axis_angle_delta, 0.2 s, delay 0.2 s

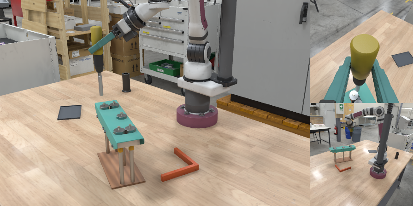R 441 -38 370, 48 -67 -57, -81 -59 1, 35. Camera 1021 874 600, -62 -69 -36, -74 67 -2

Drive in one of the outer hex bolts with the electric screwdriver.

position: 0.5 0.4 -1.0; rotation: 0.02 -0.20 0.98 1.1; gripper: 2.5
